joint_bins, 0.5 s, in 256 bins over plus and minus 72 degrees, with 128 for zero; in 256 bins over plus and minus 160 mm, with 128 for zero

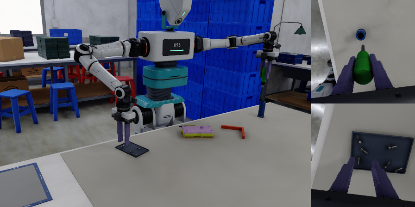R joints 66 87 -99 111 -104 60 -75, 318 -445 801, 0 0 -100, 97 23 0, 40. L joints 104 86 -91 90 -89 102 -84, 383 551 1048, 0 0 -100, 100 4 0, 32. Torso joints 409. Base. Camera 1428 -1003 1401, -79 53 -31, 55 83 3

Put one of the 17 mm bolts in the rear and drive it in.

127 131 128 127 130 125 115 67 133 117 121 155 136 122 177 0 127 128 128 128
